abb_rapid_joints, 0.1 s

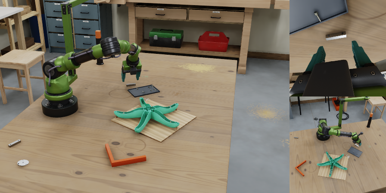R joints 11 64 75 110 142 -51 -25, 247 355 45, -24 41 -88, -86 -50 0, 70. Camera 788 -1380 809, -23 87 -44, 97 25 -1
MoveAbsJ [10.6,64.3,74.7,110.1,142.5,-51.5,-25.2], vmax, fine, tool0;
g_MoveTo 70.0;

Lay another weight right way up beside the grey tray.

MoveAbsJ [5.2,58.8,72.2,108.3,144.1,-56.0,-20.0], vmax, fine, tool0;
